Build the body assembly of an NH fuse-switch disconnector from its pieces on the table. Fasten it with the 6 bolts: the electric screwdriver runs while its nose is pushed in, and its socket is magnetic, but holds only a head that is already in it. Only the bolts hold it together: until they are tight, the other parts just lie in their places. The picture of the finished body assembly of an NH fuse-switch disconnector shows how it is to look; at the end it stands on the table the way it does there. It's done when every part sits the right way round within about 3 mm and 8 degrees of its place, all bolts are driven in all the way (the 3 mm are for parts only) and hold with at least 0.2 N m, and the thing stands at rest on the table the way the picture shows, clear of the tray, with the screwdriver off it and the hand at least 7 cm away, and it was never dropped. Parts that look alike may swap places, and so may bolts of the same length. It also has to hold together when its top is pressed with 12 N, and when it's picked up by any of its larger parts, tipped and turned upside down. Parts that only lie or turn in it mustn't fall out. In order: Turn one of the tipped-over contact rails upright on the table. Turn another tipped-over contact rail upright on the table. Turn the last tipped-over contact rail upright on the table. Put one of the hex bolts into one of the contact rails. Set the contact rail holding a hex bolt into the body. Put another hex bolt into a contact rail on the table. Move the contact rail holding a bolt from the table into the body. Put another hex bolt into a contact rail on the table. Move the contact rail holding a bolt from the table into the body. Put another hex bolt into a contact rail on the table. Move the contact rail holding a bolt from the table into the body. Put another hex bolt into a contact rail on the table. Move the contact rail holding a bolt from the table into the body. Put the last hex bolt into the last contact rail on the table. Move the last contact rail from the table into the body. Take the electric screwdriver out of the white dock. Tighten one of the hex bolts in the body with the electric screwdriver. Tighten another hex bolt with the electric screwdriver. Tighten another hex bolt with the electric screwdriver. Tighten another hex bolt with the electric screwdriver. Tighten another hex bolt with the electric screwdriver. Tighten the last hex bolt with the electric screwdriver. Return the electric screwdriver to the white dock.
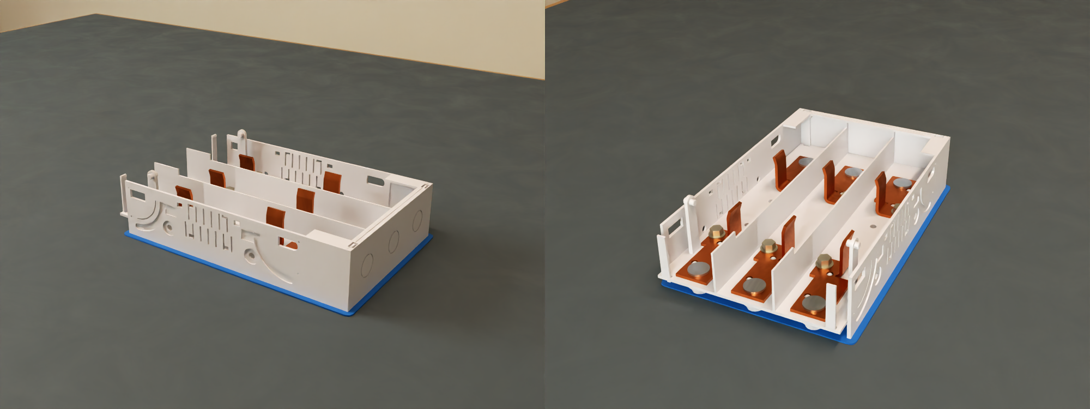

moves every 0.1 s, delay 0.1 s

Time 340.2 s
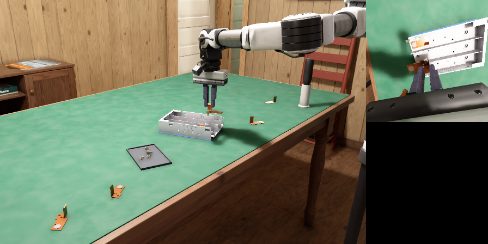C521 R524593535500600500407500538013e572523459

R500500500
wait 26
R499501500
R498507500
R496514500
R493521500
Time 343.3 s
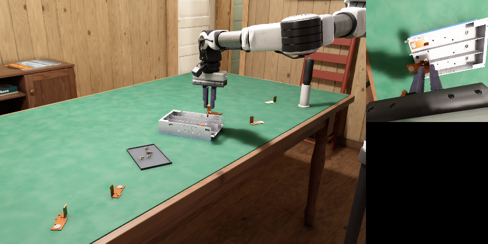C521 R523595535500600500407500538013e572523460

R492524500
R495522499
R498516498
R499510498
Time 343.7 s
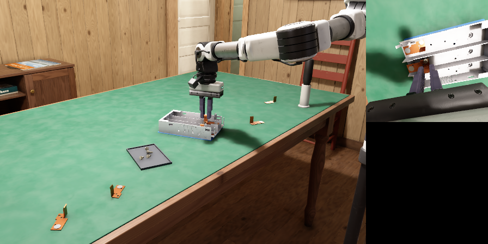C521 R521605535501600500407501538013e571528462

R500507500
hold
R500501500
hold
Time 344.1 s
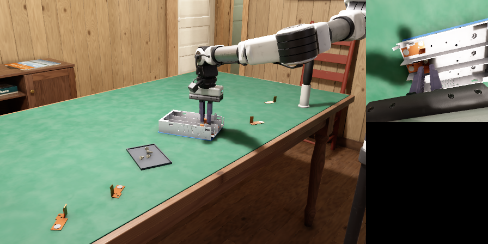C521 R521607535500600500407500538013e571529462

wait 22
R501500499
R501502499
R501504499
R500505499
R500504500
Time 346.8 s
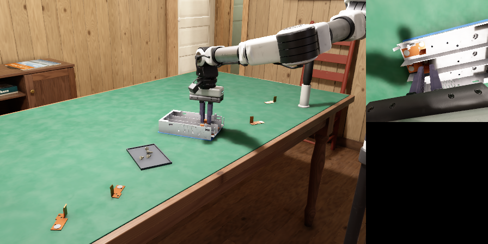C521 R521608535500600500407500538013e571530461

R500502500
hold
hold
hold
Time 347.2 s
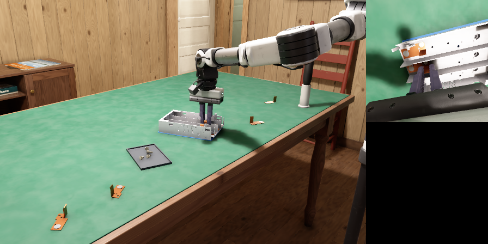C521 R521609534500600500407500538013e571530462

hold
hold
hold
hold
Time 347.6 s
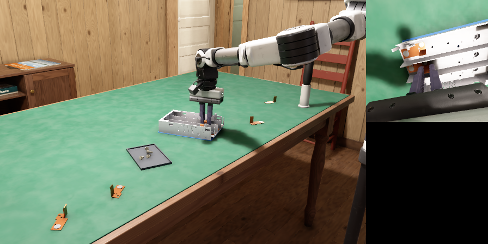C521 R521609534500600500407500538013e571530462

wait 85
R500501500500500500515
R500501500500500500506
hold
hold
hold
R500497500
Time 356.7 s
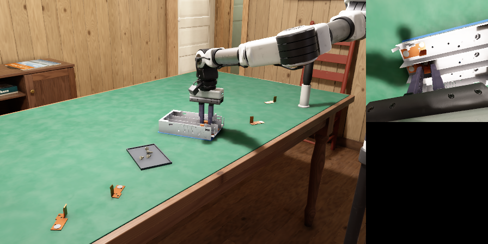C521 R521609534500600500407500538019e571530462

R500492500
R499486499
R499479498500502500505
R496477495502507501500
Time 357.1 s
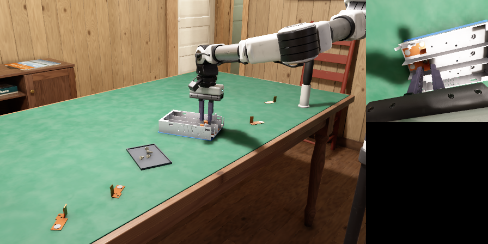C521 R521605534500600500408500538019e571529461

R491480492503513502512
R485487487504520503500
R480493483506526504507e512504488
R479497480507529506500
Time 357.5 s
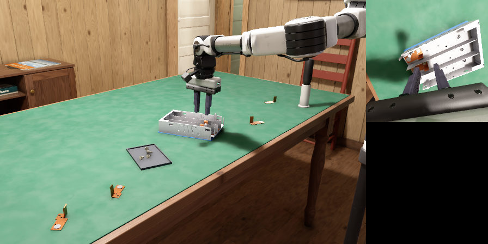C521 R516597530497600505419495559034e574525458

R480499479506530508500
R479499478505530509500
R478499478505530509500
R478499477504530510500
